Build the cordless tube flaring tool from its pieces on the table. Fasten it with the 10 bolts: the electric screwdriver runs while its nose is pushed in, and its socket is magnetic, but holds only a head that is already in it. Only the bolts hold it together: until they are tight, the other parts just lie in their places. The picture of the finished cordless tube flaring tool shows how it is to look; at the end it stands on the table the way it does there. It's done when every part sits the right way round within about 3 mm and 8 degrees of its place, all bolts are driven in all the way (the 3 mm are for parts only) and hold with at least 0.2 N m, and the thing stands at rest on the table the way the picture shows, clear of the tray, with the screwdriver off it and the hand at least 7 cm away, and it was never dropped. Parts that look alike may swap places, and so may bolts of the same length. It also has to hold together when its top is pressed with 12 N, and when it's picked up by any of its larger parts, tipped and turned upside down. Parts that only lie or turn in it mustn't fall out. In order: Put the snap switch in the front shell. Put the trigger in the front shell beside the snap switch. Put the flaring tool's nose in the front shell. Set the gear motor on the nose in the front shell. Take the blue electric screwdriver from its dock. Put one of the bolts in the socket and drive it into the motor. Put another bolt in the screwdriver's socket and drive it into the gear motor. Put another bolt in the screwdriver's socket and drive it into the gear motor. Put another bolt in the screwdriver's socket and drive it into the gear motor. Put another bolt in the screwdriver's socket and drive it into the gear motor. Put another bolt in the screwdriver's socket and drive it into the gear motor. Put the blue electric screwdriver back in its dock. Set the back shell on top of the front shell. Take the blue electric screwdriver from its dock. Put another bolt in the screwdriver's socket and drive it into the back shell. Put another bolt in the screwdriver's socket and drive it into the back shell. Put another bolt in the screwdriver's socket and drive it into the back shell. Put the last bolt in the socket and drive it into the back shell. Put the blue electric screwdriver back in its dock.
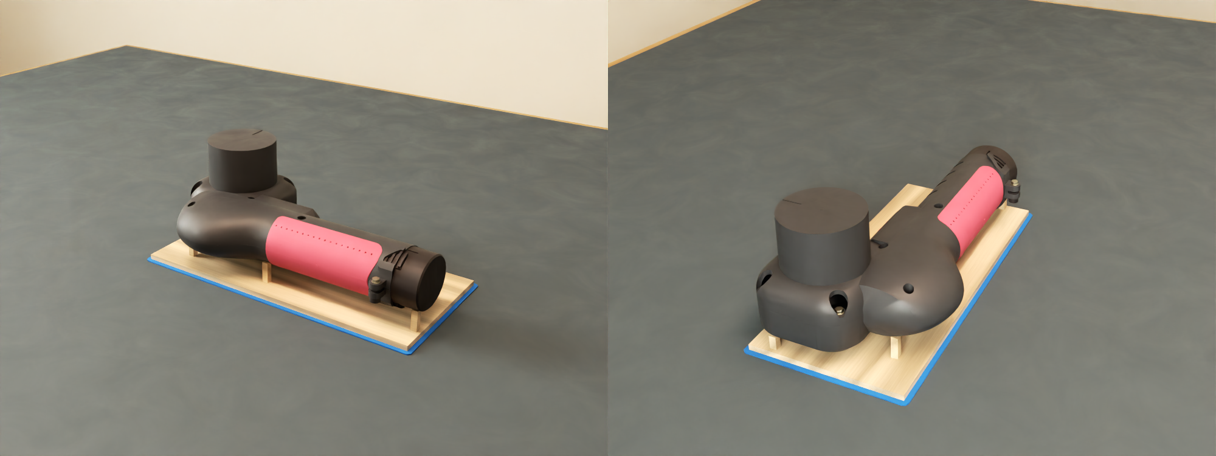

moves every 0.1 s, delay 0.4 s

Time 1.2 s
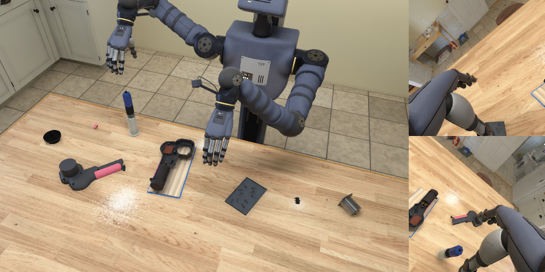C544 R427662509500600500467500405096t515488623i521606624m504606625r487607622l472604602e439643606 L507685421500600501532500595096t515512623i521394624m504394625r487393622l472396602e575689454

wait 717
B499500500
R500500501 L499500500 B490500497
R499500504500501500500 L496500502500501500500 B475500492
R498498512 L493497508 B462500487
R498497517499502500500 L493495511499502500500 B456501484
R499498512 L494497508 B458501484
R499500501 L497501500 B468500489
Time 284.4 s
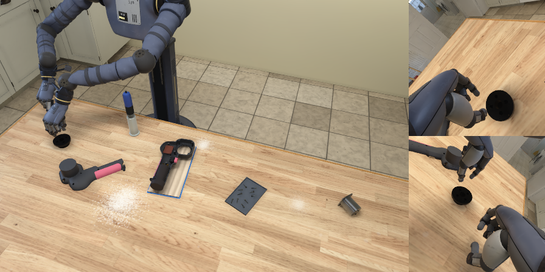C544 R341736525510599502488503401014t517526606i517568608m506543574r490541566l479539560e303691620 L360733486501600500553500585016t515475624i515431625m506456574r490460566l479461560e450668525

R472502516500506499500 L465501510500506499500e471497506
R476501513500505499500 L469501509500505500500
R486500509500503500500 L481500506500503500500
R495499505500502500500 L493500504
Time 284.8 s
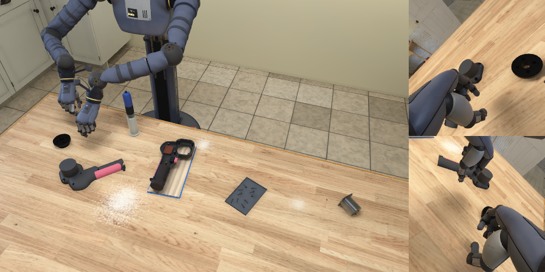C544 R354735526509600503497504400014t517526606i517568608m506543574r490541566l479539560e306691616 L376733489500600500545500589016t515475624i515431625m506456574r490460566l479461560e463669536

L499499502
hold
R499501500 L499500500499501500500
R499500501
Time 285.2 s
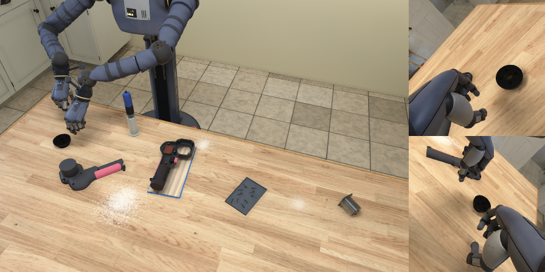C544 R347736530510599503492503400014t517526606i517568608m506543574r490541566l479539560e303688623 L367733492501600501550499587016t515475624i515431625m506456574r490460566l479461560e455668538

L500500500500500500500
L501499500500500500500
hold
R499501500 L499500500 B500500496
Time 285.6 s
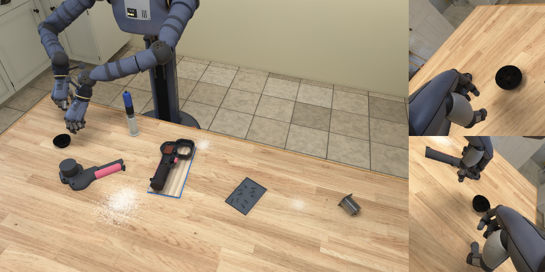C544 R346736530510599503491503400014t517526606i517568608m506543574r490541566l479539560e302688623 L366733492501600500551500586016t515475624i515431625m506456574r490460566l479461560e454668538

R495500503500501500500 L493500503500501500500 B500500484
R486500511500504500500 L482500509500504500500 B500500466
R478500519500506500500 L470500515500506500500 B500500451
R476500522500506500500 L466499519500506500500 B500500441
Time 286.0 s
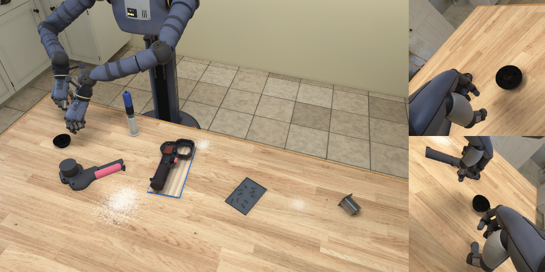C544 R346736530510599503491503400014t517526606i517568608m506543574r490541566l479539560e302688624 L366733492501600500551500586016t515475624i515431625m506456574r490460566l479461560e454668538

R481500519500505500500 L473499518499505500500 B500500437
R491499512500503500500 L486499511499503500500 B500500440
R500499502 L500499501 B500500450
R508500490500498500500 L511500490500498500500 B500500465
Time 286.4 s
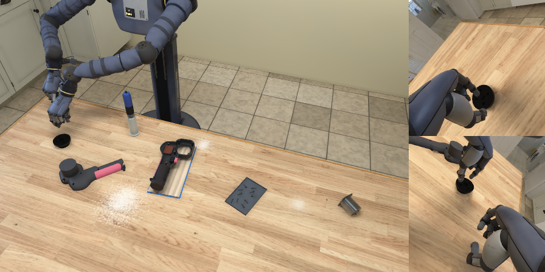C544 R328736546510599501474504404014t517526606i517568608m506543574r490541566l479539560e299685640 L341733505500600500565500576016t515475624i515431625m506456574r490460566l479461560e439669539

R513500480500495500500 L520500480500495500500 B500500482
R517500474500494500500 L526500475501494501500e523498479
R517499475500494500500 L526500476501494501500
R513499483500496501500 L519500484500496500500
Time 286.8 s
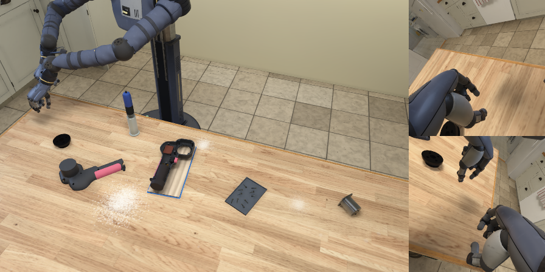C544 R311736569511599498455503411014t517526606i517568608m506543574r490541566l479539560e301682670 L315733526501600499579500561016t515475624i515431625m506456574r490460566l479461560e414669543

R506500492500498500500 L509500493500498500500
R501500498500499500500 L502500498
L500500500
hold
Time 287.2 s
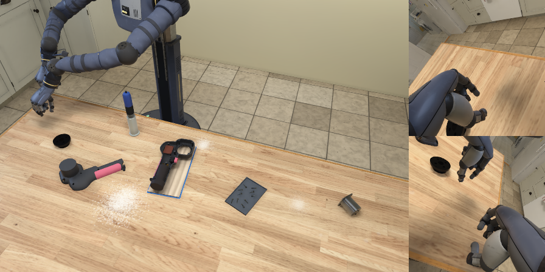C544 R317736560510599499461503408014t517526606i517568608m506543574r490541566l479539560e303687662 L324733518500600499575500566016t515475624i515431625m506456574r490460566l479461560e422668536

hold
hold
hold
hold
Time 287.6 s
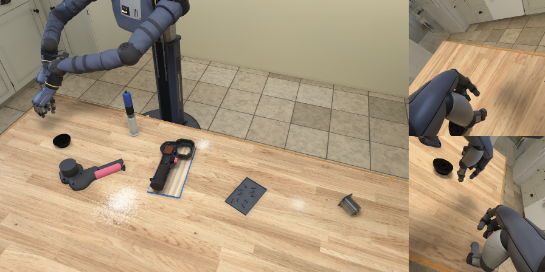C544 R317736559510599500462504407014t517526606i517568608m506543574r490541566l479539560e303688661 L325733517500600500574500567016t515475624i515431625m506456574r490460566l479461560e423669535

hold
hold
hold
hold
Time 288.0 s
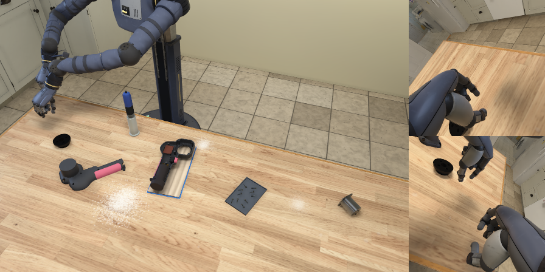C544 R317736559510599500462503408014t517526606i517568608m506543574r490541566l479539560e303688661 L325733517500600500574500567016t515475624i515431625m506456574r490460566l479461560e423669535

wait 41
L500500499
L501498494499501502500
L501497487499502503500
L503496478499503504500
L506497470499504504500
L510503464499503502500
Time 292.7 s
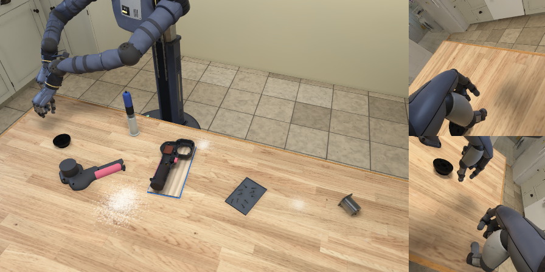C544 R317736559510599499462503408014t517526606i517568608m506543574r490541566l479539560e303688661 L325733516499600499575501566016t515475624i515431625m506456574r490460566l479461560e423669535

L514509462
L517514467500501499500
L519516473500500497500
L518516479501500497500
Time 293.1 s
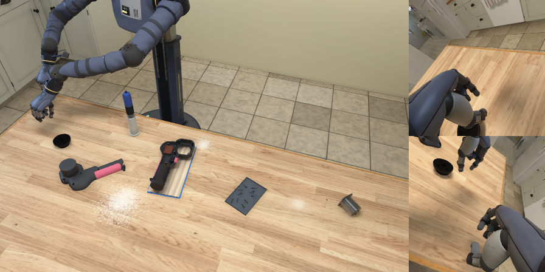C544 R317736559510599499462503408014t517526606i517568608m506543574r490541566l479539560e303688661 L327732503495600498578506563016t515475624i515431625m506456574r490460566l479461560e427669532

L516514485502500497500
L511510490501500498500
L507506494500500498500
hold
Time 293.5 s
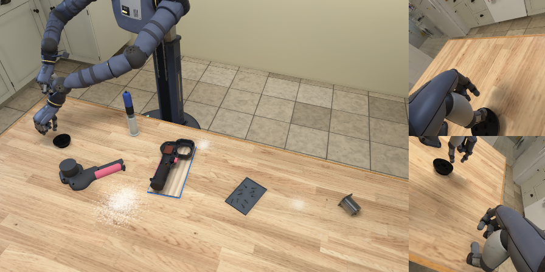C544 R317736559510599500462503408014t517526606i517568608m506543574r490541566l479539560e303688661 L335739491498600498578503562016t515475624i515431625m506456574r490460566l479461560e429671532

hold
L500500501
hold
hold
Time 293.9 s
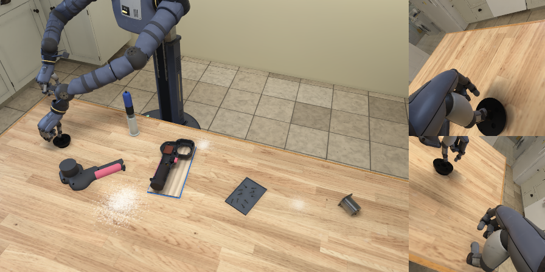C544 R317736559510599500462504408014t517526606i517568608m506543574r490541566l479539560e303688661 L339742488501600500578500562016t515475624i515431625m506456574r490460566l479461560e429672532

hold
hold
hold
hold
hold
hold
hold
hold
hold
hold
hold
hold
hold
L500500500
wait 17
L500505499501500501500
L501511498
L501514498
L500513499
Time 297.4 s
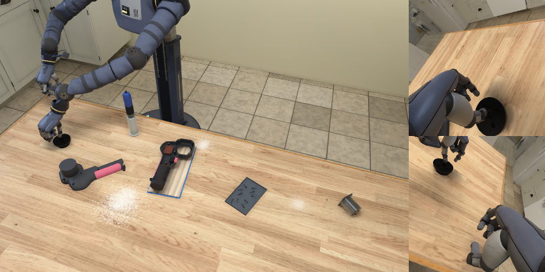C544 R317736559510599500462503408014t517526606i517568608m506543574r490541566l479539560e303688661 L339742488501600499578500562016t515475624i515431625m506456574r490460566l479461560e429672532

L499511500
L500510500
L501507500
hold
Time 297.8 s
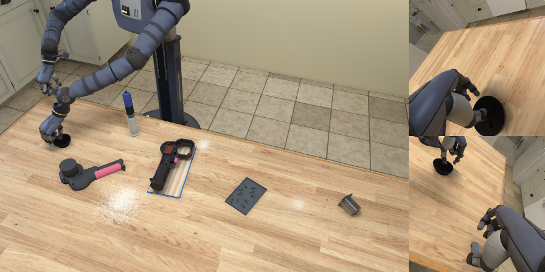C544 R317736559510599500462504408014t517526606i517568608m506543574r490541566l479539560e303688661 L339746488500600501578500562016t515475624i515431625m506456574r490460566l479461560e428673534

hold
L500502499500501500500t500499500
hold
Lt500498500
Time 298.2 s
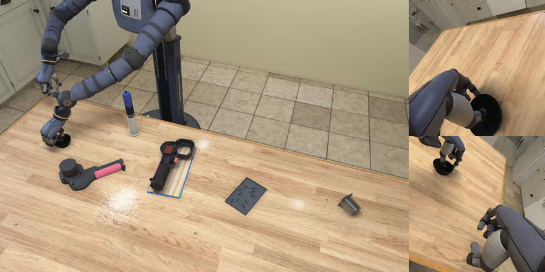C544 R317735559510599499462503408014t517526606i517568608m506543574r490541566l479539560e303688661 L339750488500600500578500562017t515476625i515431625m506456574r490460566l479461560e426675536

L501502500
hold
hold
hold
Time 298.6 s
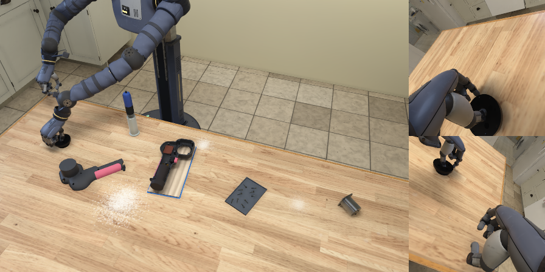C544 R317736559510599499462503408014t517526606i517568608m506543574r490541566l479539560e303688661 L338750488500600501579499562017t515476625i515431625m506456574r490460566l479461560e425675537

Li500505500
hold
Li500505500
Li500503500
Lt501487497i501511497m500500499r500500499l500500499
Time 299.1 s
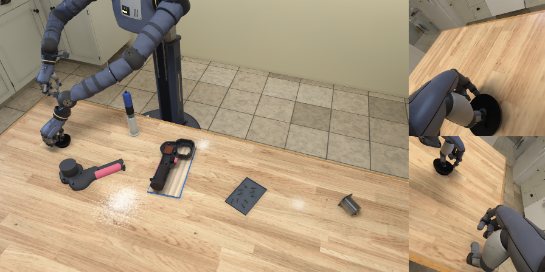C544 R317736559510599499462503408014t517526606i517568608m506543574r490541566l479539560e303688661 L339750488500600501579499562016t515475625i515432626m506456574r490460566l479461560e425675536

L501502499t502475492i503522491m500500497r500500497l500500497
Lt504465487i506531486l501500497
Lm500500497r500500497
Lt504467487m500500497r500500497l501499497
Lm500500497
Lm500500497r500500497
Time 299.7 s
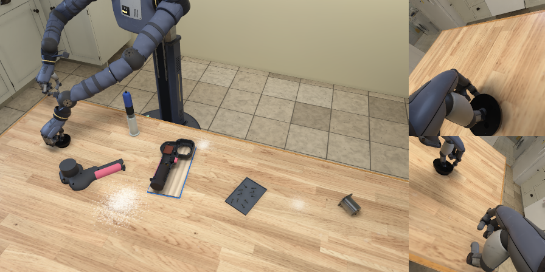C544 R317736559510599499462503408014t517526606i517568608m506543574r490541566l479539560e303688661 L339750488500600501579500562012t515474624i515437625m506456572r490460564l479461558e425675536

Lm500500497r500500497l500500498
Lm500500497l500500498
Lm500500497r500499497l500500498
Lm500500497l500499498
Lm500499498
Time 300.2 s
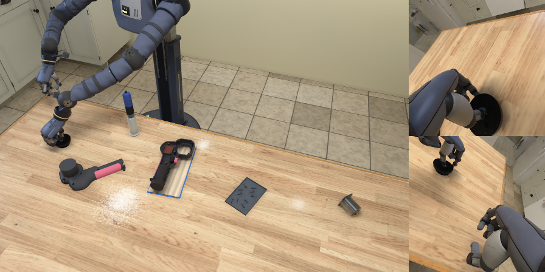C544 R317735559510599499462503408014t517526606i517568608m506543574r490541566l479539560e303688661 L339750488500600501579500562012t515473624i515437625m507456568r490460560l479460554e426675536

Lm500499498r499499499
Ll500499499
Lr499498499
hold
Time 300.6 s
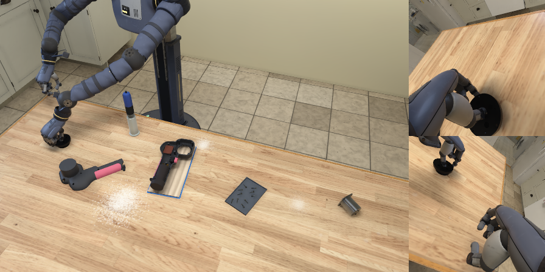C544 R317735559510599499462503408014t517526606i517568608m506543574r490541566l479539560e303688661 L339750488500600501579500562012t515473624i515437625m507456564r491459557l479459552e426675536

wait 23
L500498499
L501493499e504493494
L501486499
L500478500
L500471501
L500468500
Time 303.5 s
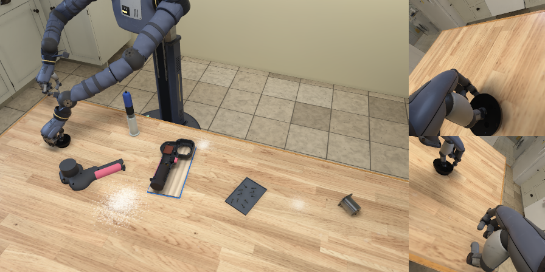C544 R317736559510599500462504408014t517526606i517568608m506543574r490541566l479539560e303688661 L339750488500600501579499562012t515473624i515436625m507455563r490457556l478458551e426674535

L500472500
L500479500
L500486501
hold
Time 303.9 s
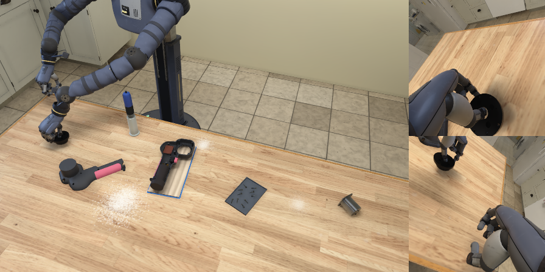C544 R317736559510599500462504408014t517526606i517568608m506543574r490541566l479539560e303688661 L339741487500600500579500562012t515473624i515437625m507455562r490457556l478458551e431669530

L501497501
L501498500
hold
hold
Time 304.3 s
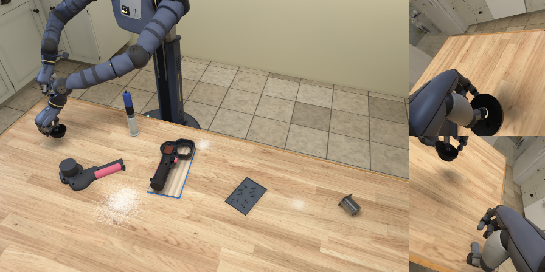C544 R317736559510599500462504408014t517526606i517568608m506543574r490541566l479539560e303688661 L339733487500600500579500562012t515473624i515437625m507455562r490457556l478458551e432667529

hold
R502499498500499500500 L503498499500499499500 B500500509
R507499491500498500500 L513498494500497499500 B500500525
R516500482500495500500 L528498485501495500500 B500500543
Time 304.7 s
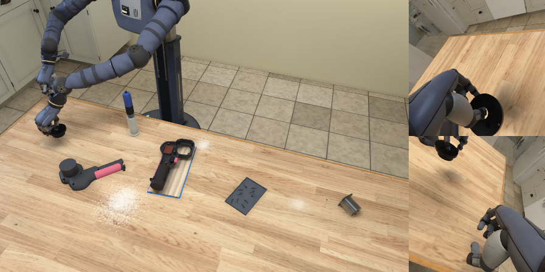C544 R317736559510599500462504408014t517526606i517568608m506543574r490541566l479539560e303688661 L339733487500600500579500562012t515473624i515437625m507455562r490457556l478458551e432667528

R522499476500494501500 L538499481501494501500e532498486 B500500555
R522498478500494501500 L537499484501494500500 B500500560
R515499488500496500500 L524498493500496500500 B500500557
R503499500 L504496501500499500500 B500500547
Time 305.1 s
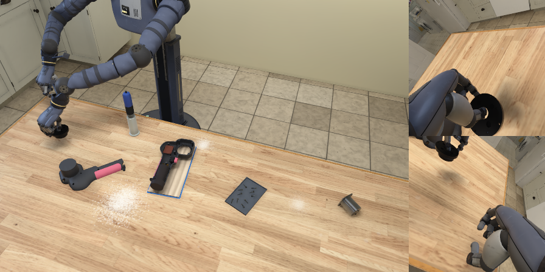C544 R323736552511599500469504405014t517526606i517568608m506543574r490541566l479539560e303689648 L350733482501600500574500568012t516473624i515437625m507455562r490457556l478458551e445667527

R490500509500502500500 L484496507500503500500 B500500531
R479500515500505500500 L467497509500505499500 B500500513
R473500518499507500500 L459498510501506499500
R476500518499506499500 L463497509500506500500
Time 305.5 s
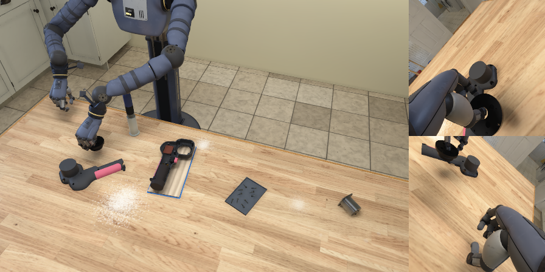C544 R349736528510599503493504400014t517526606i517568608m506543574r490541566l479539560e307692621 L393734466500600500555500584012t514473624i515437625m507455562r490457556l478458551e474667531

R486499512 L478497506500504500500
R496499505500501500500 L492498503
Le497496500
hold
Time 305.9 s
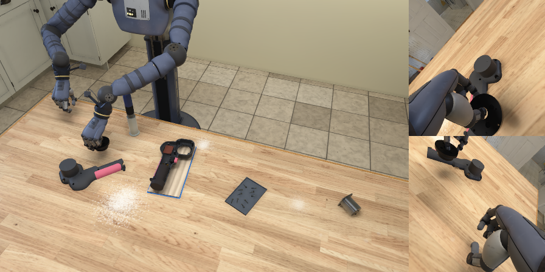C544 R346736530510600503491504400014t517526606i517568608m506543574r490541566l479539560e304690624 L388733468500600501557499582012t515473624i515437625m507455562r490457556l478458551e467667533

hold
hold
hold
hold
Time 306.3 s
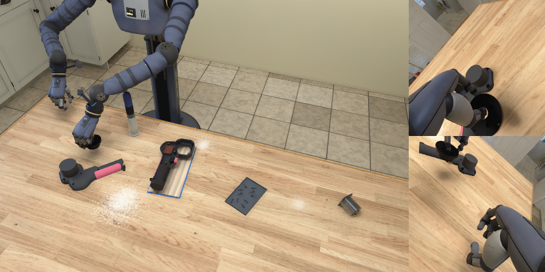C544 R342736533510599502488503401014t517526606i517568608m506543574r490541566l479539560e302688628 L382733469500600501560499580012t515473624i515437625m507455562r490457556l478458551e461667534

hold
hold
hold
hold
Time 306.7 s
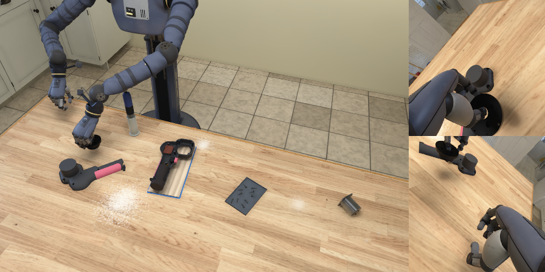C544 R342736533510599502488503401014t517526606i517568608m506543574r490541566l479539560e302688628 L382733470500600501560499580012t515473624i515437625m507455562r490457556l478458551e461667533

hold
hold
hold
Li506530486
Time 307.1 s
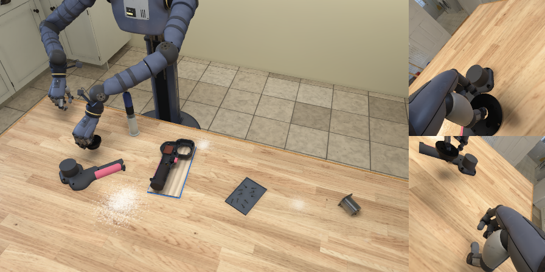C544 R342736533510599502488503401014t517526606i517568608m506543574r490541566l479539560e302688628 L382733470500600501560499580012t515473624i515437625m507455562r490457556l478458551e461667533

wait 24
Lt503468487
hold
hold
hold
hold
hold
hold
hold
hold
hold
hold
hold
hold
L502498501
L507498501501502498500
L516498501502504496500
L526498500504507493500
L534499501505509491500
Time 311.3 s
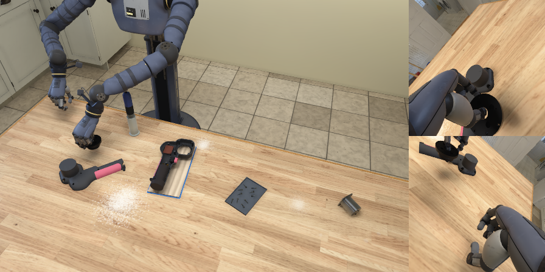C544 R342736533510599502488503401014t517526606i517568608m506543574r490541566l479539560e302688628 L382733470500600501560500580012t515473624i515437625m507455562r490457556l478458551e461667533

L542499502506511490500
L548500503507514490500
L549500504508516491500
L548500506508517492500e525495498
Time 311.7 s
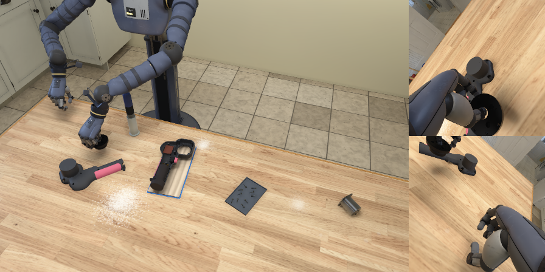C544 R342736533510599502488503401014t517526606i517568608m506543574r490541566l479539560e302688628 L393734470510599505567490574012t515473624i515437625m507455562r490457556l478458551e468666532

L547500505508518494500
L546499505508520496500
L547499507509521499500
L549498508508522501500
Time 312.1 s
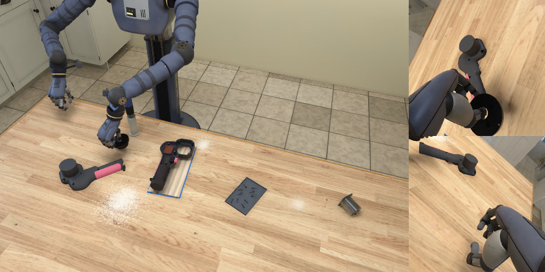C544 R342736533510599502488503401014t517526606i517568608m506543574r490541566l479539560e302688628 L415734472525596511580473554012t515473624i515437625m507455562r490457556l478458551e480664531

L552499508506523504500
L552499508505524507500e532501508
L553499509504525510500
L552499509502525512500
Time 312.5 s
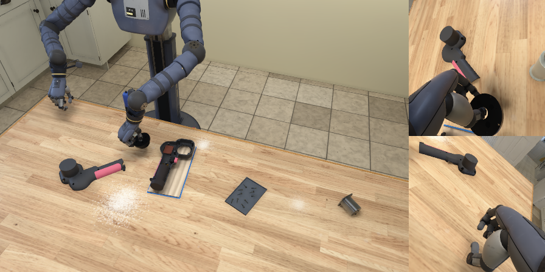C544 R342736533510599502488503401014t517526606i517568608m506543574r490541566l479539560e302688628 L433735474530594513590467528012t515473624i515437625m507455562r490457556l478458551e488665532

L549500509499524515500
L542502508498522515500
L532507506498517511500
L520512503498511508500
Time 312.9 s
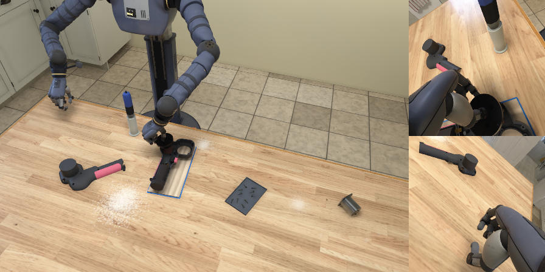C544 R342736533510599502488503401014t517526606i517568608m506543574r490541566l479539560e302688628 L458735478520598507597481487012t514473624i515437625m507455562r490457556l478458551e506667537

L509513501
L502511501
hold
hold
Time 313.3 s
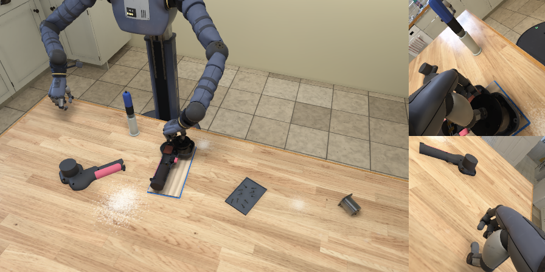C544 R342736533510599502488503401014t517526606i517568608m506543574r490541566l479539560e302688628 L472739480501600500593499462012t514473624i515437625m507455562r490457556l478458551e511670541

hold
L500498500
hold
hold
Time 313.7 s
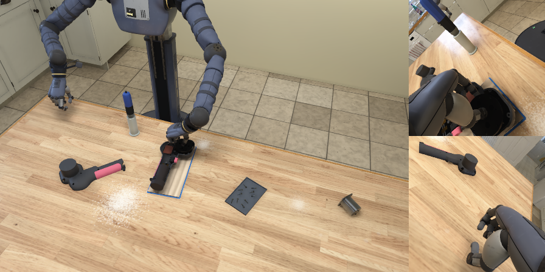C544 R342736533510599502488503401014t517526606i517568608m506543574r490541566l479539560e302688628 L473742480501600501592499461012t514473624i515437625m507455562r490457556l478458551e510672541

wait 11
Lt505468487
hold
hold
hold
hold
